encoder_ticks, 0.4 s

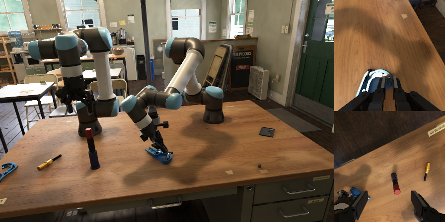R joints -5 -1 94 92 90 20, 553 -330 331, 1 0 -100, -42 -91 0, 85. L joints 40 34 86 102 116 121, 509 10 87, 8 50 -86, 98 -20 -3, 13. Camera 1472 -84 659, -92 12 -37, 14 99 -4
1990,2035,3113,3100,3071,2274,85,2500,2431,3024,3207,3369,3430,13

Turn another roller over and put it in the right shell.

1989,2034,3114,3100,3070,2273,85,2523,2468,3000,3176,3412,3501,0
